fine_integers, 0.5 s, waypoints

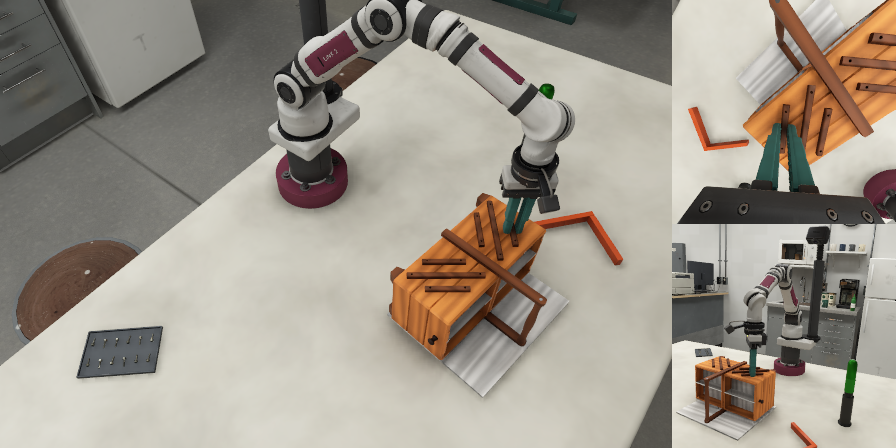R 481 26 166, 0 0 -100, -79 -61 0, 9. Camera 645 -603 921, -44 45 -78, 77 64 -6
48050,2647,16598,28159,-13898,13,876

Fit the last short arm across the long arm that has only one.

48051,2584,16541,28165,-13898,24,2376
